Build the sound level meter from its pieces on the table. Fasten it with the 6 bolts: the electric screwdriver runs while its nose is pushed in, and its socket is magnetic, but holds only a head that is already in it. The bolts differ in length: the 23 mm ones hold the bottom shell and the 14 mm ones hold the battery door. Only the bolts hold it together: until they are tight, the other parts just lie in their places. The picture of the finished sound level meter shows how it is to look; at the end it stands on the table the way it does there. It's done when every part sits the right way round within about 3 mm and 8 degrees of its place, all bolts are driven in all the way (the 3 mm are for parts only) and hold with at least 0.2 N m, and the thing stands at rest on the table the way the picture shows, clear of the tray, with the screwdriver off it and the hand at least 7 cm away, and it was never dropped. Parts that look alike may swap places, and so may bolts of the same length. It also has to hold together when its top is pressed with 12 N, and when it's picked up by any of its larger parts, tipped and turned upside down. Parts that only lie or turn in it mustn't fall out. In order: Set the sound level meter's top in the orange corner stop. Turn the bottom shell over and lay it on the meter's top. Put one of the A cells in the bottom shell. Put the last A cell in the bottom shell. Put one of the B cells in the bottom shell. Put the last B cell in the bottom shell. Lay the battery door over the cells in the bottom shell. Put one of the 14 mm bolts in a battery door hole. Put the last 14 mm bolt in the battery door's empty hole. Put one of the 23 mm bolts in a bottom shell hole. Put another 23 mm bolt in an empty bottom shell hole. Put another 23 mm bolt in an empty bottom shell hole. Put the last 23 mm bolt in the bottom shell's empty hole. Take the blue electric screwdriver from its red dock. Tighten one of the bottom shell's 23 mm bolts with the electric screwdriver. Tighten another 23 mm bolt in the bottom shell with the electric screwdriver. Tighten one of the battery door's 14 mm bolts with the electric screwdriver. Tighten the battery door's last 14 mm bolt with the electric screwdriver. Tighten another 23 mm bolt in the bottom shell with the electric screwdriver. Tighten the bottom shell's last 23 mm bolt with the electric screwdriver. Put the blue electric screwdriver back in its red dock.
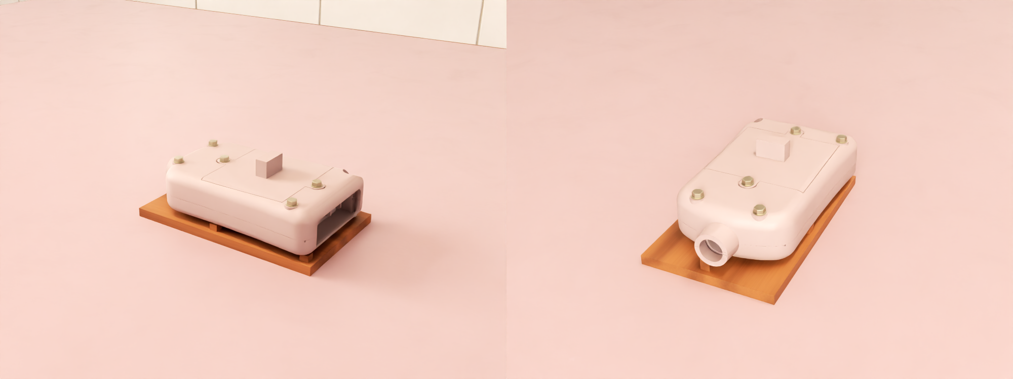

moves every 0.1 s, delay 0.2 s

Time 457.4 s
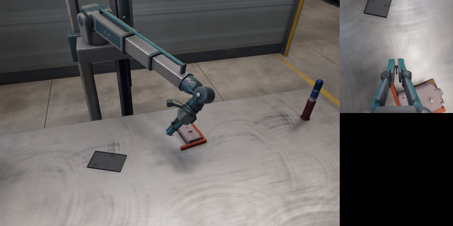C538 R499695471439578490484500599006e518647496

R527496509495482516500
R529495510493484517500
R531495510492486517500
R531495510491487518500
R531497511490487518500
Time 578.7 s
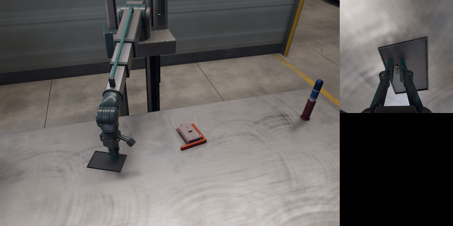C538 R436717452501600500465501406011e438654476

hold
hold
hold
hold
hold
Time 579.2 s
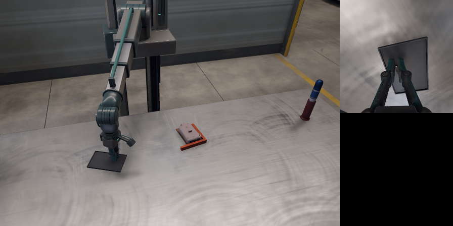C538 R436717452501600500465501406006e438654476

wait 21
R500492499
R500482499
R502473500500496499500
R504471503500490499500
R508476505500483498500
R510483506500479498500
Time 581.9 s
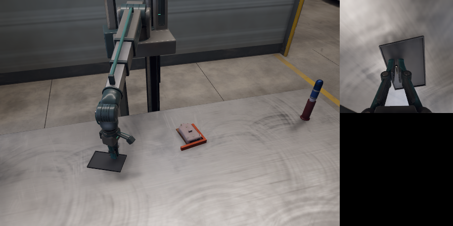C538 R436710452502600500468501405006e438647476

R511490506500477497500
R511493506500476497500
R510495506500476497500
R510496507500476498500
R511496507501476498500
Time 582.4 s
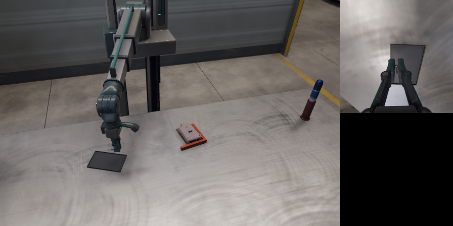C538 R441704454505600501499501400006e440643479

R512496507501476497500
R512497507501476497500
R512498507501476497500
R512498507501476498500
R511498507501476498500
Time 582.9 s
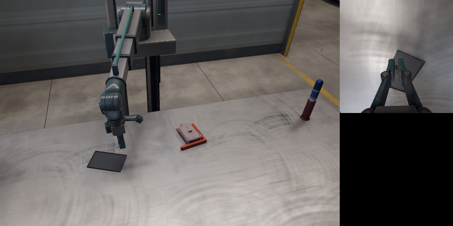C538 R445703457508600504535501406006e443642480

R511498506502476498500
R510498506502476498500
R511498506502476498500
R511499507502476498500
R511499507502476498500
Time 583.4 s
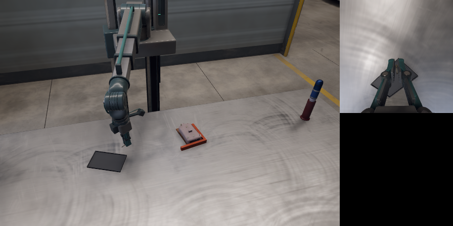C538 R450702460509599510566501425006e447641480

R511499507502476498500
R511498507503476499500
R511498507503476499500
R511498507503476499500
R511499507502476499500
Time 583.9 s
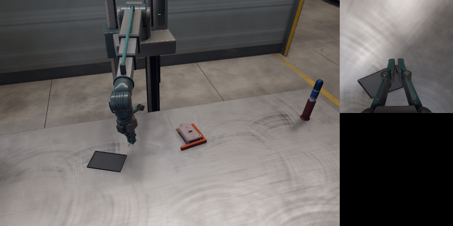C538 R455701463507599516588501453006e452641480

R511498507503476499500
R511498507503477500500
R511498507503477500500
R511499508503476500500
R511499508503476500500
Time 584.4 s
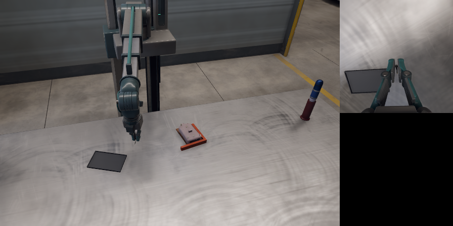C538 R460700466501598521599501487006e459641480

R511498507504476500500
R511498507504476501500
R511498507504476501500
R512499508504476501500
R513498508504477502500
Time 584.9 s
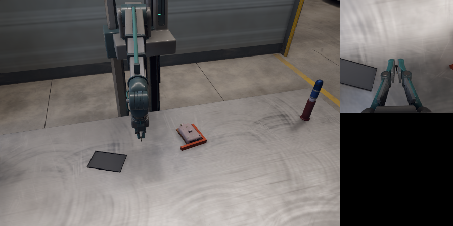C538 R465700469493597525597501523006e467641481

R513498508504477502500
R513498508504477503500
R513498508504476503500
R513498508504476504500
R514498509504477504500
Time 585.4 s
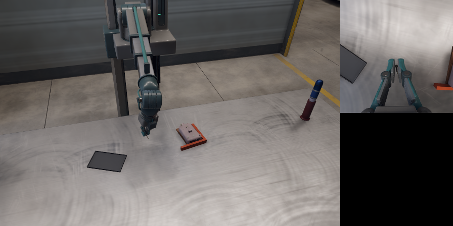C538 R471699473481595526583502556006e478641483

R515498509505477505500
R515497509505477505500
R516497509504477506500
R516497510504478507500
R517497511504478507500
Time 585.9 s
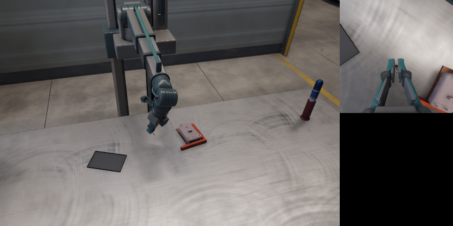C538 R477698477466591523558502581006e490642489

R518497511504478508500
R518497510503478509500
R519496510503478510500
R520496511502479511500
R521496512502480513500
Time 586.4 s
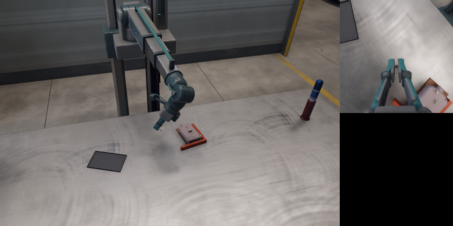C538 R484697481449585513528502596006e505644498

R522497513501481514500
R524496514500482515500
R526496515500483516500
R527495516499485518500
R527496516498487520500
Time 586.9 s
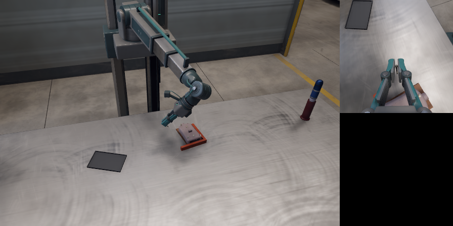C538 R493695487432573497499503600006e521648511

R528495516497488520500
R529496517496489521500
R529496517495489521500
R529497517494489521500
R529498517494489520500
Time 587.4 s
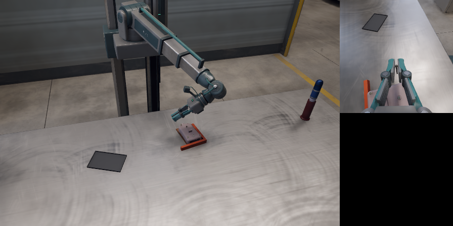C538 R505693494416550479478504598006e539659526

R530500518493490520500
R529506517493490519500
R527515514493491517500
R519523509495493512500
R510528504
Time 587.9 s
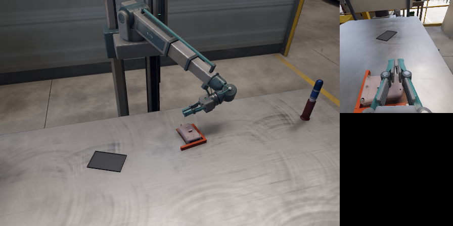C538 R517693502410520462462504592006e553674540

R503523501499499502500
R500514500
R500505500
hold
hold
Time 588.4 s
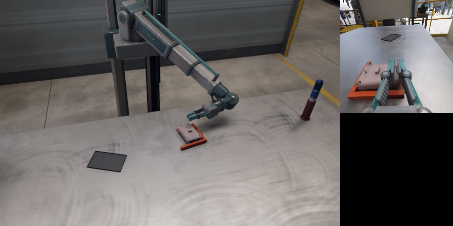C538 R521702503410511457457505590006e555684542

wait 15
R499501500
R498502501501500500500
R497503502
hold
R498501501501500500500
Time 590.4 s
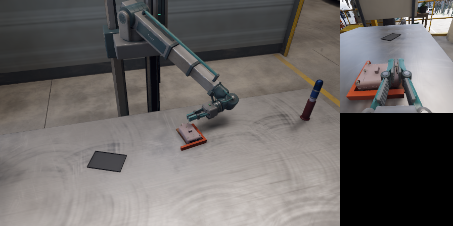C538 R520703503410512457457504590006e555685542

hold
hold
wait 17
R501502499
R501504499499500500500
R501505499
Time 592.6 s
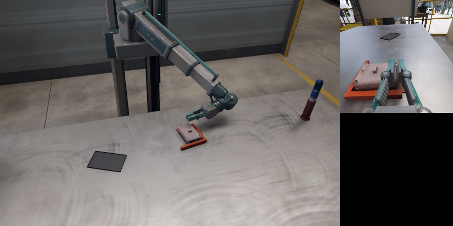C538 R520703504410512457457503590006e554685543

hold
R500502500
hold
R500502501
hold
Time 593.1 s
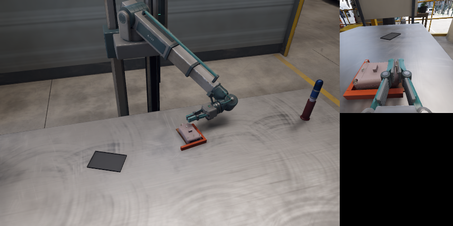C538 R520704503410511457457504590006e555686542

R499501501
hold
R499500499
hold
R500501499
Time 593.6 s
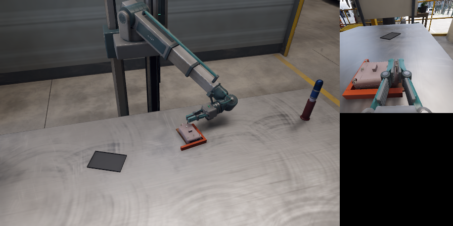C538 R520704504410512457457504590006e554686543

R501502499
hold
R502502500
R501501501
R500501502
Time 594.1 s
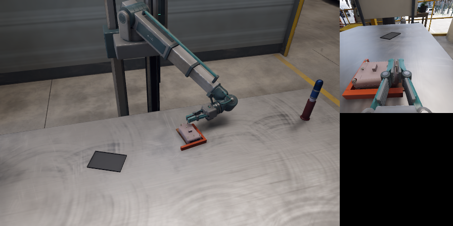C538 R520705503410512457457504590006e555687542

R499501501
R498502501
R498502500
R499502499
hold
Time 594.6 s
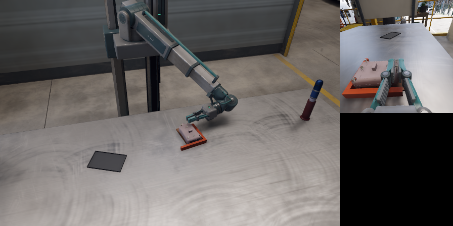C538 R520705504410512457457504590006e554687543

R501501499
hold
R501502500
hold
R500501500
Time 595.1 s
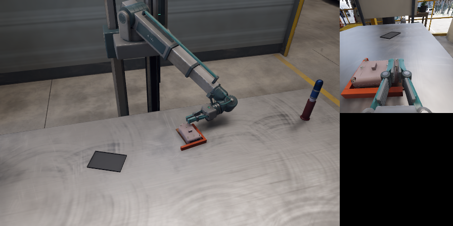C538 R520706503410512457457504590006e555688542

hold
hold
hold
hold
hold
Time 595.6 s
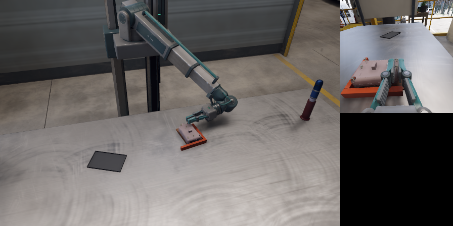C538 R520706503410512457457504590006e555688542

R500501500
R500503500
R500504500501500500500
R500504500
R500503500
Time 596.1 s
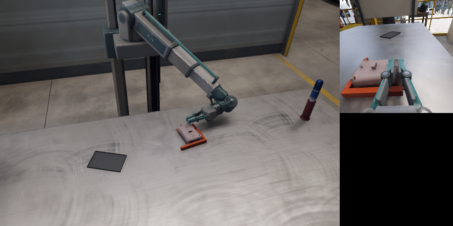C538 R520707503410512457457504590006e555688542

hold
hold
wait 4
R501500500500500500514
R500500500500500500510
hold
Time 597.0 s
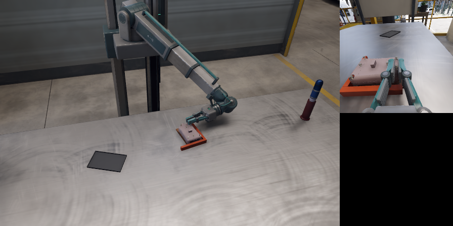C538 R520708503410512457457503590006e555689542

R500500500
hold
hold
R501497500
R503490501
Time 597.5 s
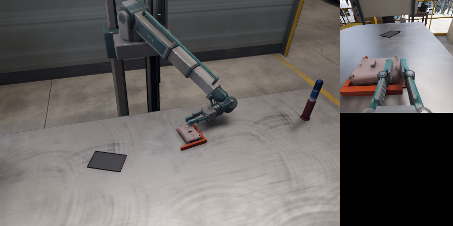C538 R520708503410512457457503590016e555689542

R504487502
R503490502
hold
R501499500
hold
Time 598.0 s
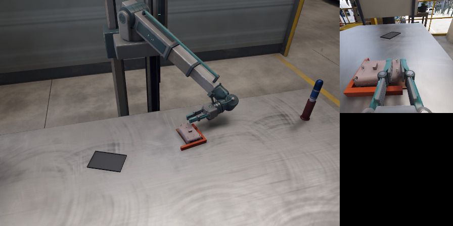C538 R521704504410512457457503590016e556686543

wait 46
R502499500500500500504
R508493501501500498500
R519487503502500495500
R534481505504500492500
R546479506505500489503
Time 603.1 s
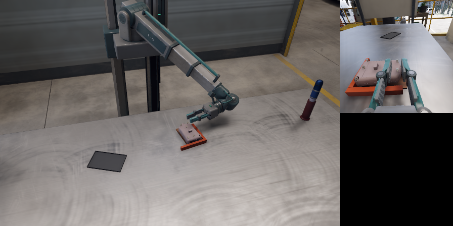C538 R523703504411513457457503590021e558683543

R555477507506499487500
R559476508507499485503
R560476509508500485500
R561477509508500485503
R562478508507500485500
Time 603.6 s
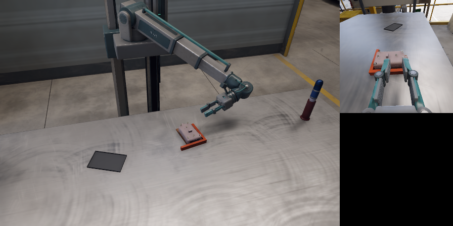C538 R544694507415533459457503590026e575665545

R563478509507500485503
R563478509507500485500
R563478510508499485503
R562478509508499484500
R562479509507500484503
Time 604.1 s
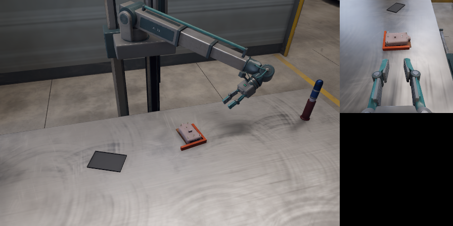C538 R571684512425555464458502591035e595646545

R561479507507500484500
R562479506507500485504
R562477507508500485500
R563477509508500485500
R564476509508500484503
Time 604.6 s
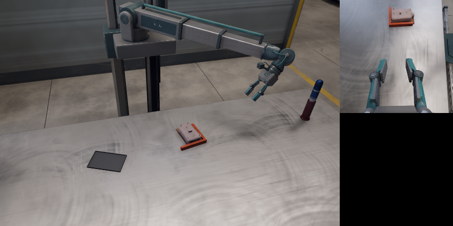C538 R598675516440575471458502591042e612628544

R564477508507500484506
R564477508507500484500
R563478508507500485500
R563479509507500485503
R561480509507500485506
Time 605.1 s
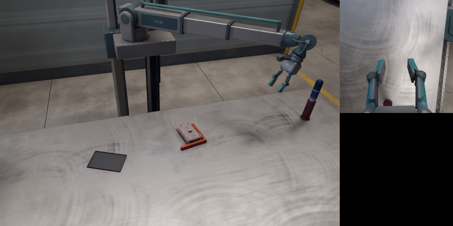C538 R626664520459589480458501591048e629612542

R559480509507500485500
R557481508507500486500
R555481508507500486500
R553482508507500487505
R551484508506500487500
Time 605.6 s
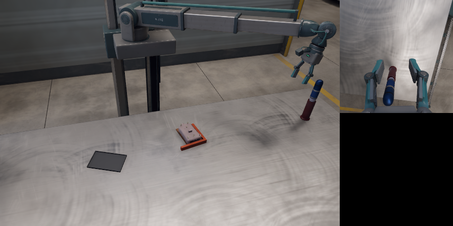C538 R652656524479597490458500591054e643601540

R548487507506500488500
R541491506505500489500
R532495505504500492500
R518498503502500495500
hold
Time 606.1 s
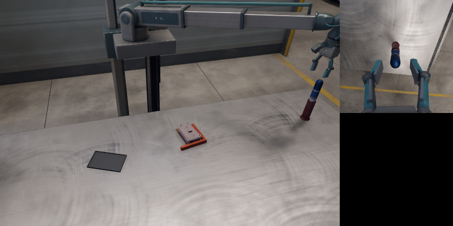C538 R673650527496600499458499591059e653595538

R502500500500500499504
hold
hold
hold
R500500500500500500496
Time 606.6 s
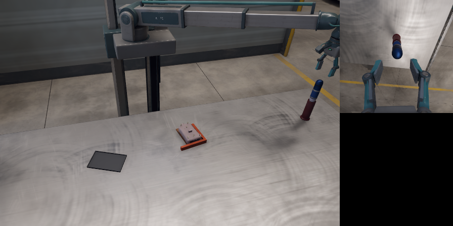C538 R676649528499600500458500591061e654595538

hold
hold
hold
hold
hold
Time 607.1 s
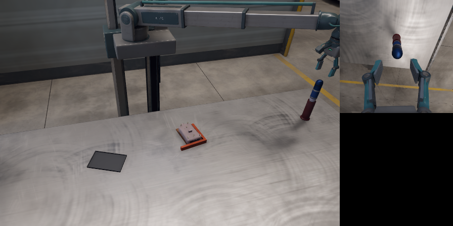C538 R676649528499600500458500591060e654595538

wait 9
R500501500
R500508501
R500518502
R500532502
R501543501
R501551500
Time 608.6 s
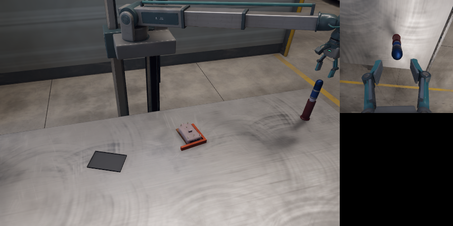C538 R676653528499600500458500591060e654599538

R500553500
R499549500
R499541500
R499532500
R499525500
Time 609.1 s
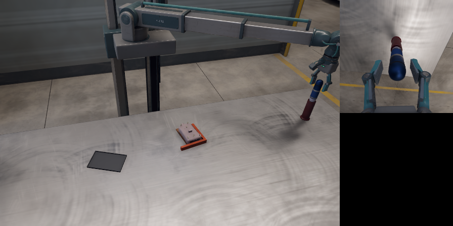C538 R676674528499600500458500591060e654618538

R499517500
hold
hold
R500500500500500500478
hold
